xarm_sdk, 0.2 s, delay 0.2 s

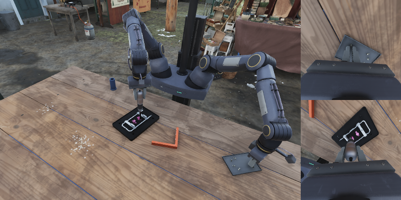R 524 -51 945, -1 0 -100, 68 -73 0, 34. L 514 550 785, 0 1 -100, 89 -46 -1, 7. Base. Camera 1104 316 1474, -69 -36 -63, -48 88 2
right.set_servo_cartesian([524.4, -50.6, 945.0, -179.9, 0.4, 43.0])
right.set_gripper_position(266)
left.set_servo_cartesian([513.6, 550.2, 785.3, -179.7, -0.2, 62.4])
left.set_gripper_position(56)
base.move(0.0, 0.0, 0.0)

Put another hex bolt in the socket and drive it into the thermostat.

right.set_servo_cartesian([525.1, -50.9, 975.5, -179.9, 0.4, 43.0])
right.set_gripper_position(0)
left.set_servo_cartesian([512.3, 549.1, 775.2, -179.7, -0.2, 62.4])
left.set_gripper_position(67)
base.move(0.0, 0.2, 0.0)
